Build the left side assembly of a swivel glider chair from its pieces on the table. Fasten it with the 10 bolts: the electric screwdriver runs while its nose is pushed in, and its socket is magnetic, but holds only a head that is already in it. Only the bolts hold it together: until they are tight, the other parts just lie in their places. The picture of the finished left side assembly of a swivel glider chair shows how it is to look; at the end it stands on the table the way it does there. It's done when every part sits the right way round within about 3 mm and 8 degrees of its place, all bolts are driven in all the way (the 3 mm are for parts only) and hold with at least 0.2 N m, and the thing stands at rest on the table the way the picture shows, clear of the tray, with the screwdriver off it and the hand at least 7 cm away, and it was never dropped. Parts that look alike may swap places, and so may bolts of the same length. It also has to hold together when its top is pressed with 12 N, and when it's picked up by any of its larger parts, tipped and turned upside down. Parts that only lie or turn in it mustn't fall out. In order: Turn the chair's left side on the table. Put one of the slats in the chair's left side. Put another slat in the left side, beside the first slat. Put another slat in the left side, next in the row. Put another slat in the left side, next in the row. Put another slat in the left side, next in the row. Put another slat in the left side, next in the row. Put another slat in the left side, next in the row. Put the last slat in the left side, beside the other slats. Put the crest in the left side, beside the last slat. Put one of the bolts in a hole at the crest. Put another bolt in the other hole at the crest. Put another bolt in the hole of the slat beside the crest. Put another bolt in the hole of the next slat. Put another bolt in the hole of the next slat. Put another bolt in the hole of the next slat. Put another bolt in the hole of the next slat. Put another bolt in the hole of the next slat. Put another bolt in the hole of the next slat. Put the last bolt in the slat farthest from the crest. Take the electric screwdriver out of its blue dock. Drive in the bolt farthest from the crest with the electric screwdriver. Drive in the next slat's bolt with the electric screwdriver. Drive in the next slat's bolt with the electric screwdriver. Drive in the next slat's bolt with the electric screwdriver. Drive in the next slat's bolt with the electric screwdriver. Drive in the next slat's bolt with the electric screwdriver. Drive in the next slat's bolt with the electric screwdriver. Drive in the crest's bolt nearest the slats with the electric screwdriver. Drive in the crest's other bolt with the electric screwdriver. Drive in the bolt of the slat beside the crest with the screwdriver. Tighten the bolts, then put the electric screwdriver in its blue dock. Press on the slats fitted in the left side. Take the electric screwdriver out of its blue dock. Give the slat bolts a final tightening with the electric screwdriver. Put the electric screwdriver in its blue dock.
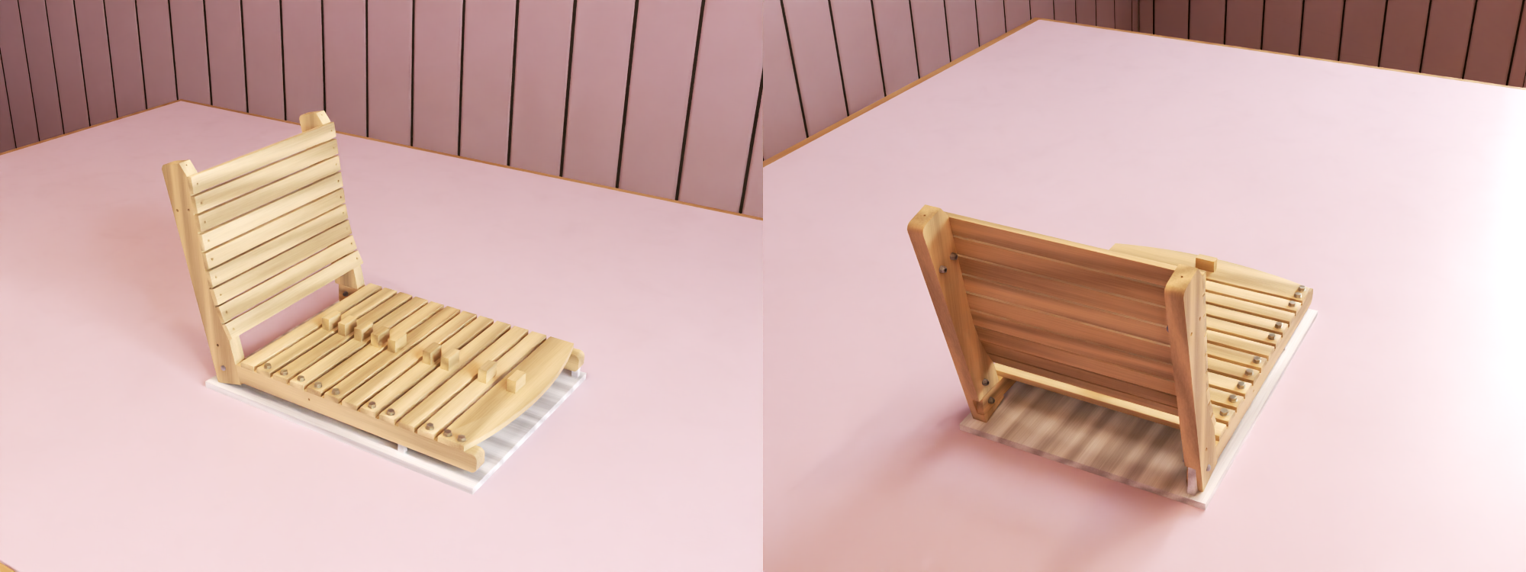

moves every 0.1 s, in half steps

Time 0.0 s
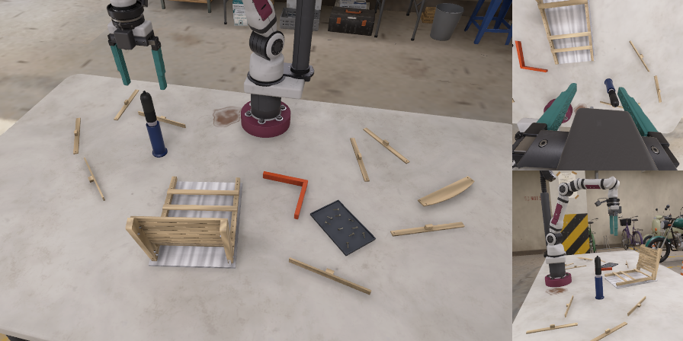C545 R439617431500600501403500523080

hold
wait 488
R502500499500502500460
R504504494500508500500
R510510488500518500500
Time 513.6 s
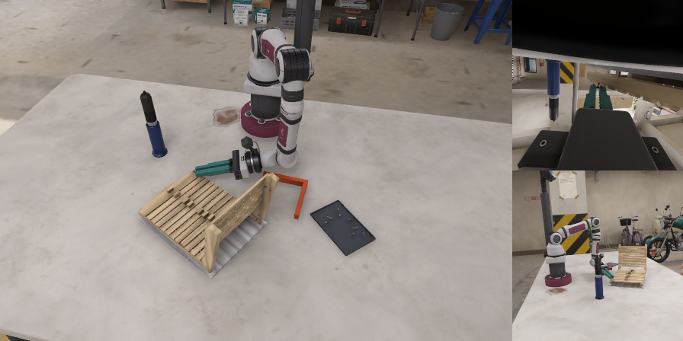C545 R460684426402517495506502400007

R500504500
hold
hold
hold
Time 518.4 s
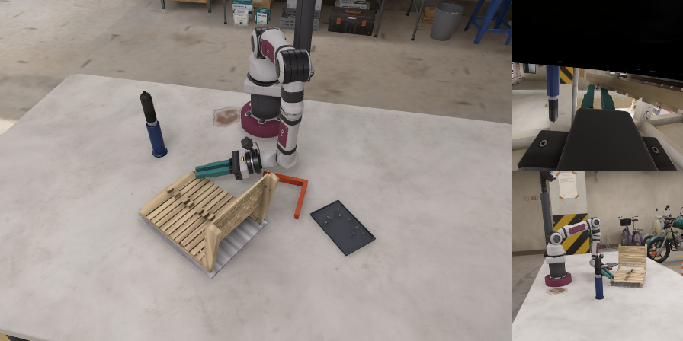C545 R460685426402517494506501400013

hold
hold
hold
hold
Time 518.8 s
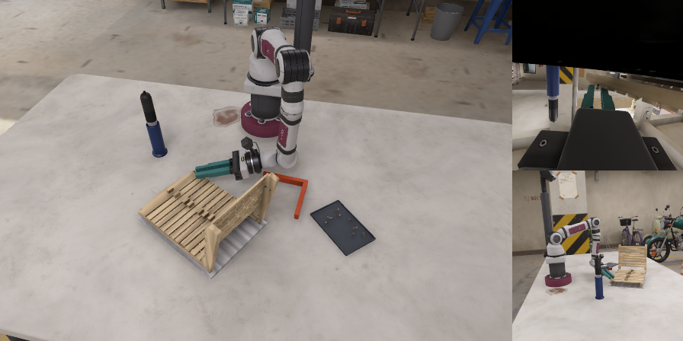C545 R460685426402517494506501400013

hold
hold
hold
hold
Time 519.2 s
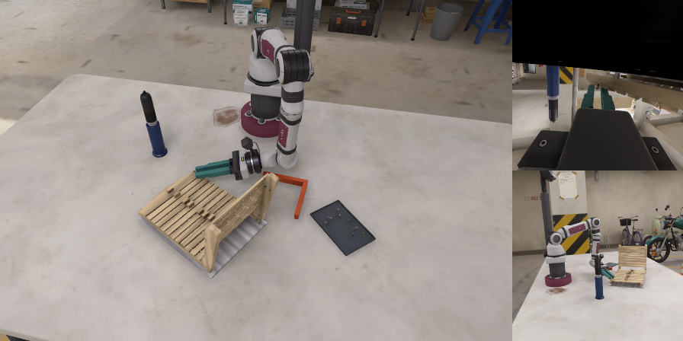C545 R460685426402517494506501400013

hold
hold
hold
hold
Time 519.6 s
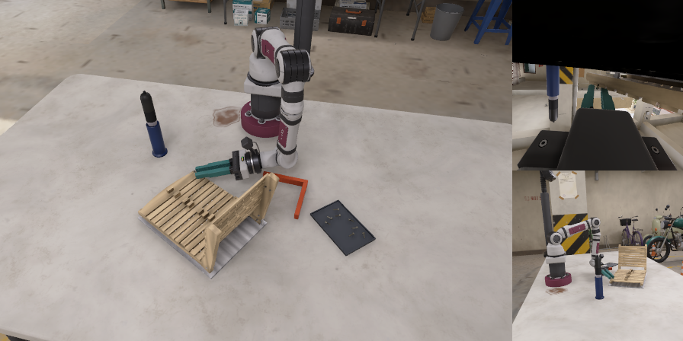C545 R460685426402517494506501400013

hold
hold
hold
hold
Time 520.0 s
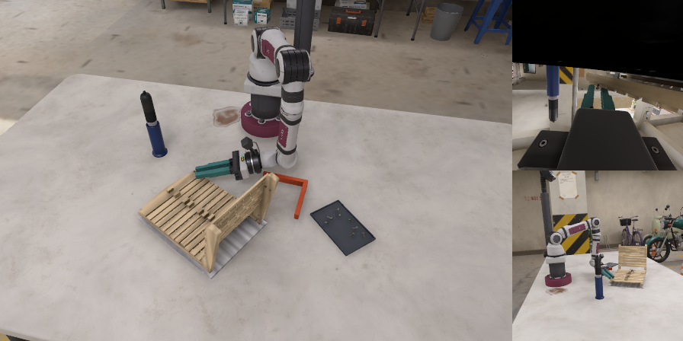C545 R460685426402517494506501400013

hold
hold
hold
hold
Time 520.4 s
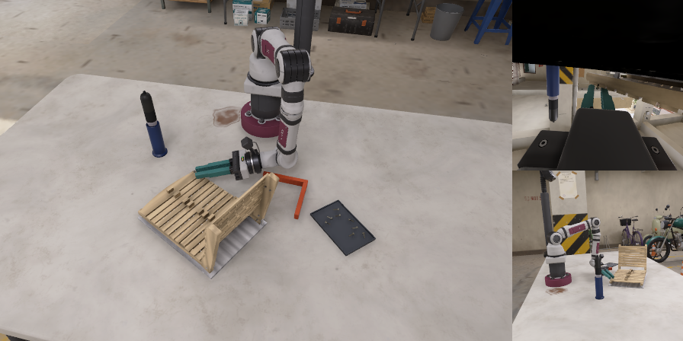C545 R460685426402517494506501400013

hold
hold
hold
hold
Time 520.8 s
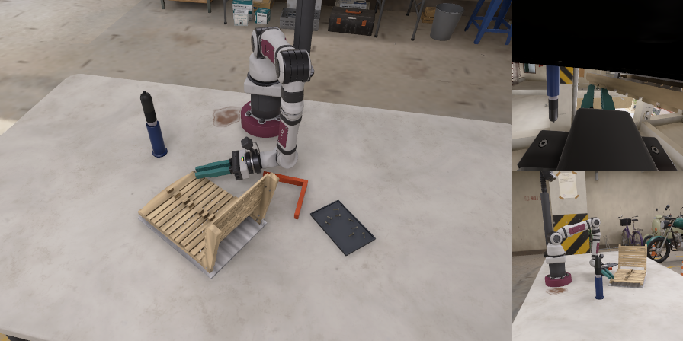C545 R460685426402517494506501400013

hold
hold
hold
hold
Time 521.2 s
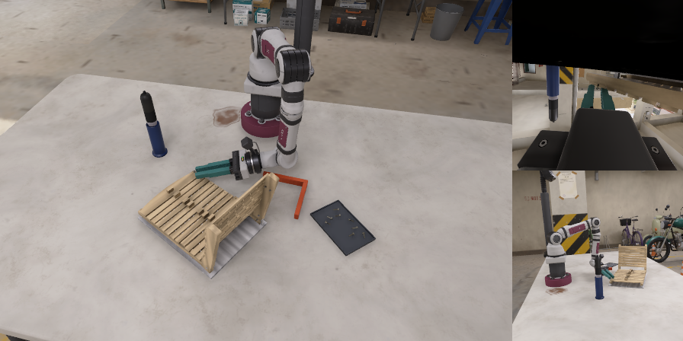C545 R460685426402517494506501400013

hold
hold
hold
hold
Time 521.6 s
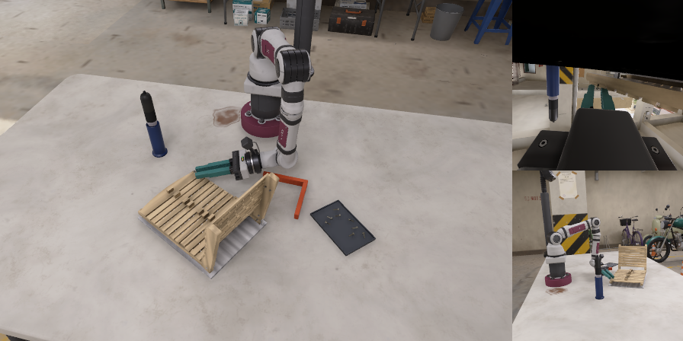C545 R460685426402517494506501400013

hold
hold
hold
hold
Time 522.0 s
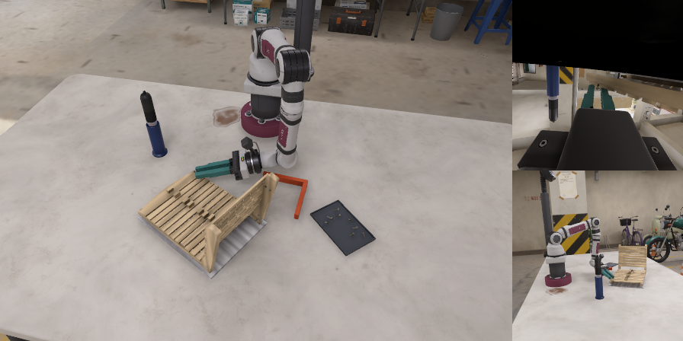C545 R460685426402517494506501400013

hold
hold
hold
hold
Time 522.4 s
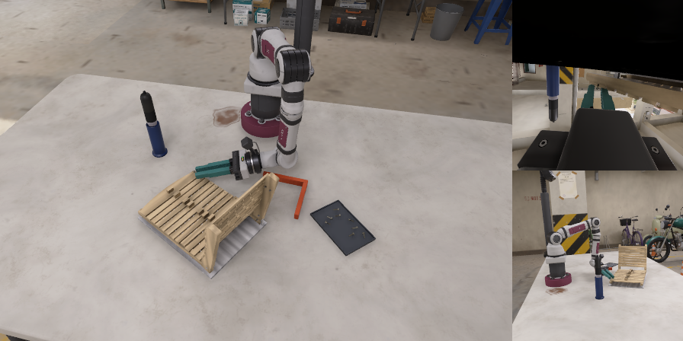C545 R460685426402517494506501400013

hold
hold
hold
hold
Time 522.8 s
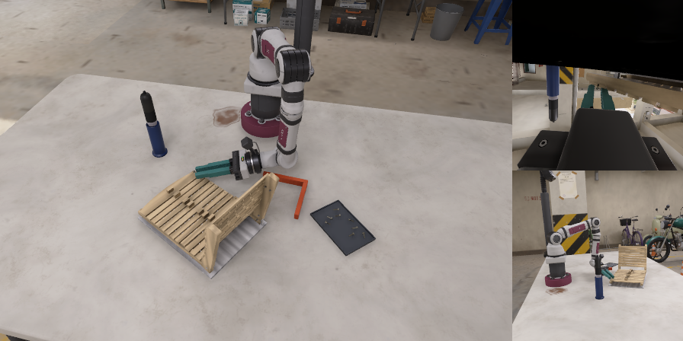C545 R460685426402517494506501400013

hold
hold
hold
hold
